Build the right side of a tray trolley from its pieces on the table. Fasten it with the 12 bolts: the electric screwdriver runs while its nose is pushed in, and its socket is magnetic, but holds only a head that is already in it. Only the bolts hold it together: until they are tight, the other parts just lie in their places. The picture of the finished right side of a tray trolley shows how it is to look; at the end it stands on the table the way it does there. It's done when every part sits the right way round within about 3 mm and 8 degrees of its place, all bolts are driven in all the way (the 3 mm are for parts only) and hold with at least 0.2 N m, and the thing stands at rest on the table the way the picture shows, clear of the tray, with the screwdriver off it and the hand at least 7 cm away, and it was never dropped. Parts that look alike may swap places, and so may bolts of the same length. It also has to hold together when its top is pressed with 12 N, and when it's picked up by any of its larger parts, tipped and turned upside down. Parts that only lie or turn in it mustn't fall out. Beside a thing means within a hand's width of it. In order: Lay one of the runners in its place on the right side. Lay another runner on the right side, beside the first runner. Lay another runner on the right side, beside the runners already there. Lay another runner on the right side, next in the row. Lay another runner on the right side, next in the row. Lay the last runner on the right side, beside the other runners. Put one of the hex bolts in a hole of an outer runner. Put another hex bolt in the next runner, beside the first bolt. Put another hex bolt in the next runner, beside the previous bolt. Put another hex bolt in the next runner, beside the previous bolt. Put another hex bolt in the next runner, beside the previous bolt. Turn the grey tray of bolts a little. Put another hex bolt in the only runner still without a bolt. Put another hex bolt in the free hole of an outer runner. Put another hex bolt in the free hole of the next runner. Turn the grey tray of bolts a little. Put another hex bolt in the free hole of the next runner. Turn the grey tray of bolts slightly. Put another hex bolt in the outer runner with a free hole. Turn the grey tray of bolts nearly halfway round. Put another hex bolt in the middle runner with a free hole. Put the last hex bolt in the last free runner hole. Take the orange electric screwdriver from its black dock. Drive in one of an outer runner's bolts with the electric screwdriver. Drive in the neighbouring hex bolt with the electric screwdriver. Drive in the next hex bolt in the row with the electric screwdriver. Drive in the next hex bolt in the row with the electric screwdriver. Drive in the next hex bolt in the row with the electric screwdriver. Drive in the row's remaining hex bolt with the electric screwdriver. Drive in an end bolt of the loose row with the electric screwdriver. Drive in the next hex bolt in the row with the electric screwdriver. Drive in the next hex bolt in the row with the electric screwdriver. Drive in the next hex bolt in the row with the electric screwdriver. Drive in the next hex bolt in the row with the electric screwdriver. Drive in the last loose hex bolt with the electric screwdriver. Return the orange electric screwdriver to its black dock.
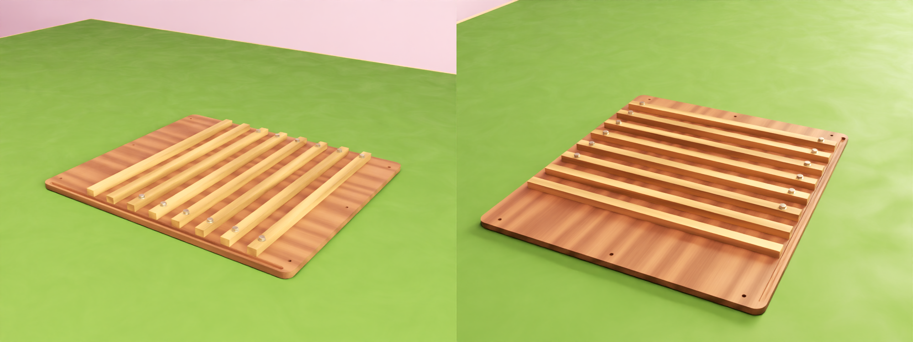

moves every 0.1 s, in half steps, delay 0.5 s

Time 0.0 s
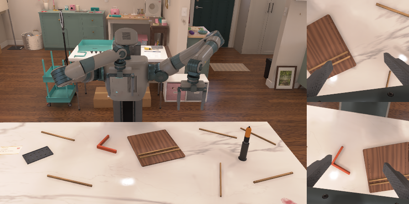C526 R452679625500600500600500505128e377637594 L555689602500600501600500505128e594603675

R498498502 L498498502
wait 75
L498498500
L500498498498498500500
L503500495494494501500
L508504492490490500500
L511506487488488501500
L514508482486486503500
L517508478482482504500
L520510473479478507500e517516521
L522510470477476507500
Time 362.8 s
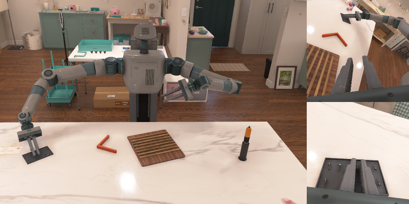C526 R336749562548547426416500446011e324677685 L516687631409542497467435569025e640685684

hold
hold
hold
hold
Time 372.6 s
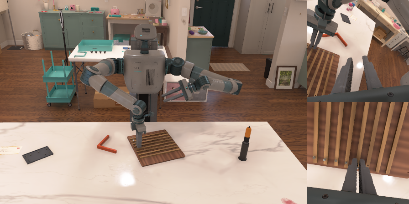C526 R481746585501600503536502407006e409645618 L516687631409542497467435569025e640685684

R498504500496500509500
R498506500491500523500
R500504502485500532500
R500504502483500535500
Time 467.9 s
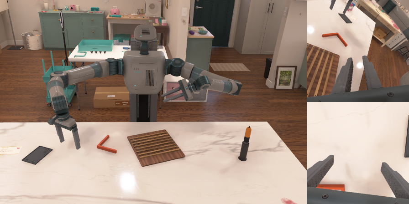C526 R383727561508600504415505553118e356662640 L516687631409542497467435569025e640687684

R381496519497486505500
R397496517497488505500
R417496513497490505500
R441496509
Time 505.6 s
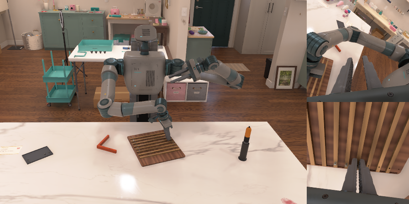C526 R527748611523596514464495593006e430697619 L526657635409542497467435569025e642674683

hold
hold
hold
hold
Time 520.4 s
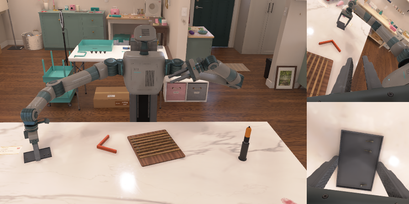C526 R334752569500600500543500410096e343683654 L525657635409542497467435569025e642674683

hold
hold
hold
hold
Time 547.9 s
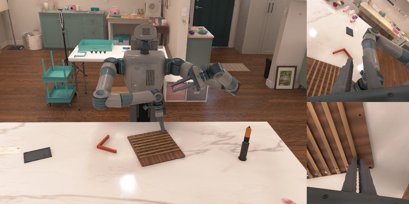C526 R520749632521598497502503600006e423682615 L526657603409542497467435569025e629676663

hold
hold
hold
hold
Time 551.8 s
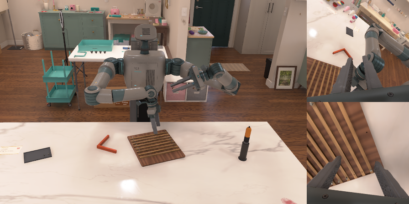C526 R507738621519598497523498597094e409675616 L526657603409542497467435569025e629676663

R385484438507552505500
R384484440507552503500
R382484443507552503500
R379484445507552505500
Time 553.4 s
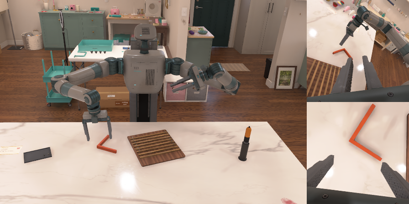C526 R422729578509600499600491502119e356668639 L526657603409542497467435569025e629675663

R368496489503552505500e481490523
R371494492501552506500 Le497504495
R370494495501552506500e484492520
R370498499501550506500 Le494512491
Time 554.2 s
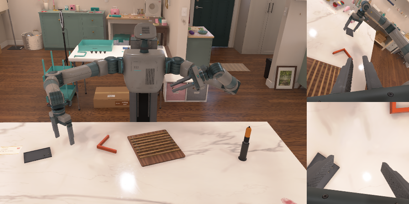C526 R373727570505600500579497439119e344666651 L526657603409542497467435569025e630675663

R444496505499522504500
R466496506
R484496504500506502500
hold
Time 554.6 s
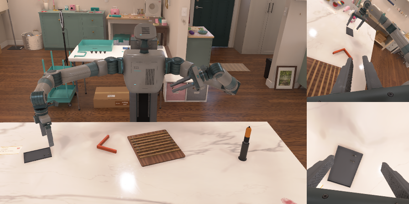C526 R350727570503600501557499418119e341665654 L526657603409542497467435569025e629675663

hold
hold
hold
hold
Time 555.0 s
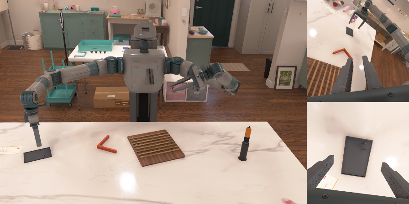C526 R338727570501600500543500410119e340665655 L526657603409542497467435569025e629675663

hold
hold
hold
hold
hold
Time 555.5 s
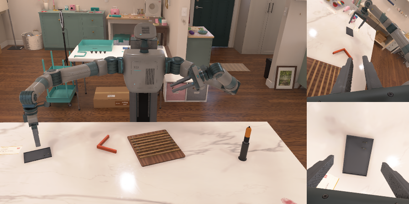C526 R337727570501600501543500410119e340665655 L526657603409542497467435569025e629675663

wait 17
R500500502
R500510502
R498526500
R494552499498500500500
R487574499
R487582499
R489578496
R495564497498500502500
R498548498
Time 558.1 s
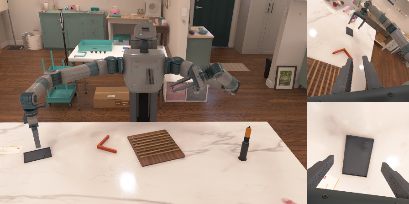C526 R337730570501600501543500410119e341666655 L526657603409542497467435569025e629675663

R498532500
R498524502
R500516502
R500510502
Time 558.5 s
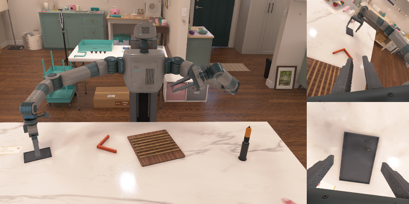C526 R335745569501600500543500410119e341672654 L526657603409542497467435569025e629675663

hold
hold
hold
R500498502500500500460
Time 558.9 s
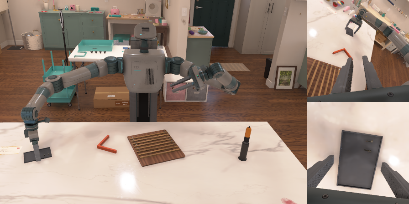C526 R334751569500600500543500410119e342675654 L526657603409542497467435569025e629675663

R502498502500500500460
R502498502500500500460
R502498502500500500490
R503498503500500500490
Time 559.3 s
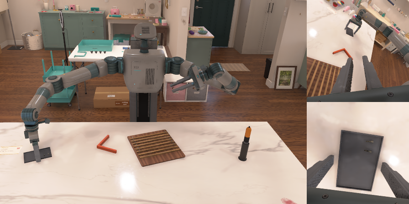C526 R334752569500600500543500410119e342676654 L526657603409542497467435569025e629675663

R503498503500500500490
hold
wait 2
R502498502
hold
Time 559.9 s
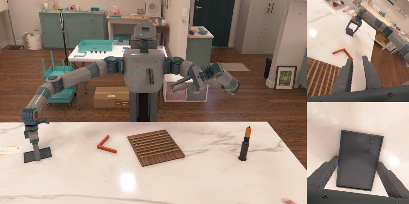C526 R334752569500600500543500410096e342676653 L526657603409542497467435569025e629675663

hold
hold
hold
hold
hold
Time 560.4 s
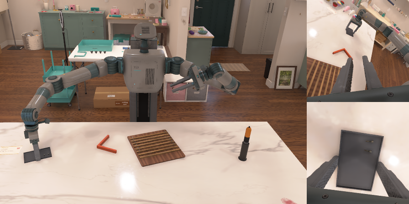C526 R334752569500600500543500410096e342676653 L526657603409542497467435569025e629675663

hold
hold
hold
R503496503
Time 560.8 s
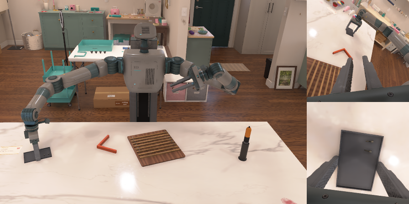C526 R334752569500600500543500410096e342676653 L526657603409542497467435569025e629675663

hold
R502494502
R502492502
hold
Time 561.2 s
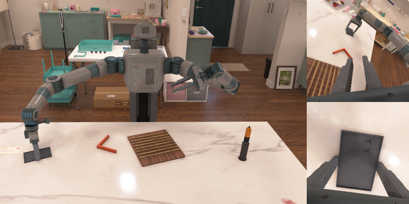C526 R334752569500600500543500410096e342676654 L526657603409542497467435569025e629675663

R502490502500502500500
R502488502500506500500
R502488502500512498500
R500486502500518500500
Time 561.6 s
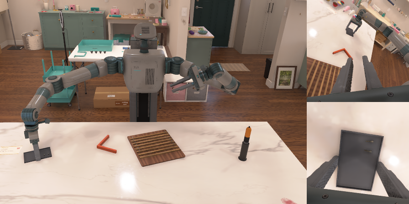C526 R334752569500600500543500410096e342676654 L526657603409542497467435569025e629675663

R500486502500524500500
R500488502500530500500
R502488502498538500500
R502484502498546500500
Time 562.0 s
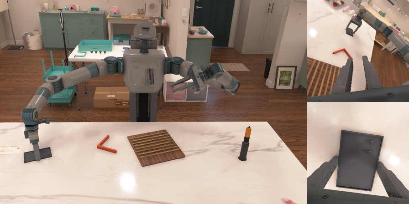C526 R334752569500600500541500409096e342676654 L526657603409542497467435569025e629675663

R502484502500550500500
R503486503500552500500
R502490502500554500500
R502492502498554500500
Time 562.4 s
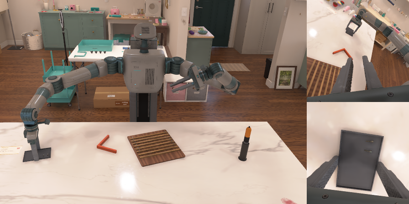C526 R334752568500600500525500403096e342675653 L526657603409542497467435569025e629675663

R500492502500556500500
R503490503500554500500
R503490503500554500500
R503490503498554500500
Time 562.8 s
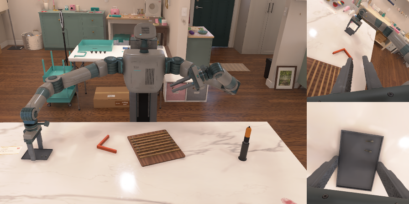C526 R334751568500600500493500400096e342675653 L526657603409542497467435569025e629675663

R501490504500556500500
R501490504500556500500
R503490503500556500500
R505492503500554502500
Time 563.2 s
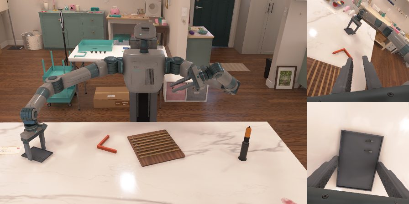C526 R334751568500600500459501409096e343676653 L526657603409542497467435569025e629675663

R503490503500554502500
R502490502500554500500
R502490502498556500500
R503492503498556500500
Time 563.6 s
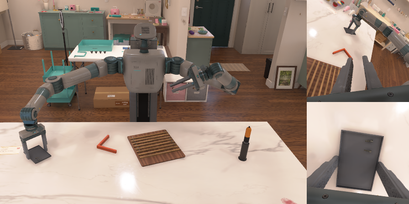C526 R334751569501600500429501429096e342676653 L526657603409542497467435569025e629675663

R503492503500556500500e505496493
R503490503500554500500
R502488502500554500500
R502488502500554500500
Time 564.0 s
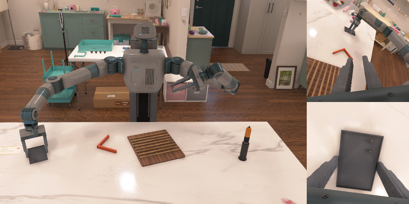C526 R334751569500600501409501458096e343676653 L526657603409542497467435569025e629675663

R501490504500556500500
R501492504500556500500
R503490503500554502500
R502490502500554502500
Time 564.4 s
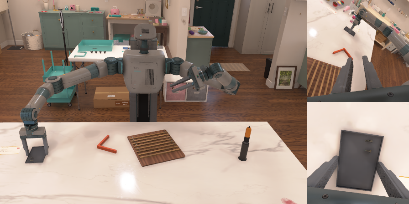C526 R334751569500600501400500493096e342676653 L526657603409542497467435569025e629676663

R504488501498554500500
R502490502498552500500
R501490504500546500500
R501490504500538500500
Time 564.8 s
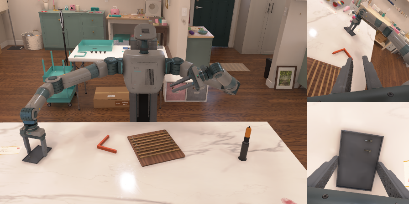C526 R334751569501600501404500529096e342676653 L526657603409542497467435569025e629676663

R503490503500530500500
R503492503500524500500
R503494503500518500500
R503494503500512500500
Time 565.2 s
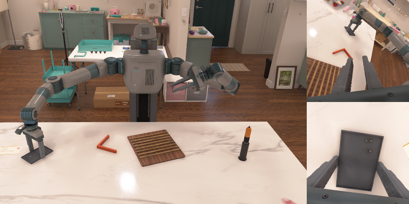C526 R334751569500600500419500559096e342676653 L526657603409542497467435569025e629676663

R502496502
R502496502500504500500
R502496502
R502494502
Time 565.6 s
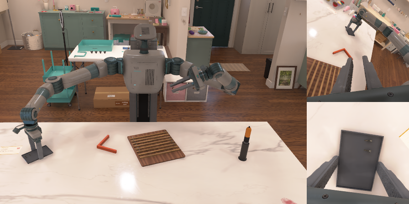C526 R334751569501600501432500573096e342676653 L526657603409542497467435569025e629676663

R502494502
hold
R503494503
hold
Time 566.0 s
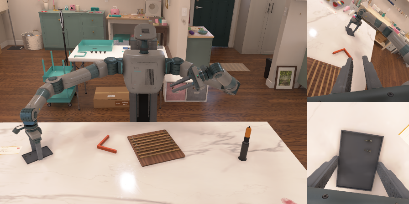C526 R334752569501600501436500576096e343677653 L526657603409542497467435569025e629676663

hold
hold
hold
hold
hold
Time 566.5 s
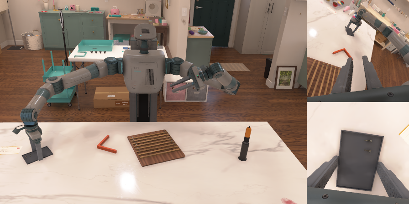C526 R334752569500600500436500577096e343677653 L526657603409542497467435569025e629676663

hold
hold
hold
R502494502500500500500
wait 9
R501494504
hold
hold
hold
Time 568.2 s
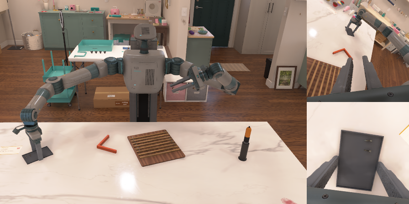C526 R334752569501600501436500576096e343677653 L526657603409542497467435569025e629676663

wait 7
R502498502500500500522
hold
hold
hold
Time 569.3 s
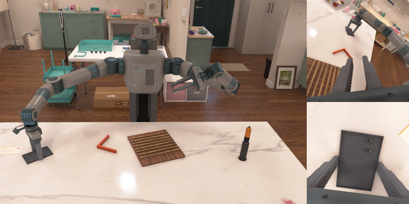C526 R334752569501600501436500576096e343677653 L526657603409542497467435569025e629676663

R500496502
R501490504
R501482504498498500500
R499472504498496498500
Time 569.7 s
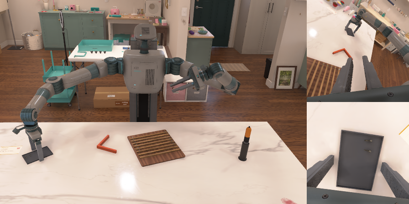C526 R334752569501600501436500577118e343677653 L526657603409542497467435569025e629676663

R495466503493490497500
R493460504488482492500
R489462505479470490460
R484468510473460488460
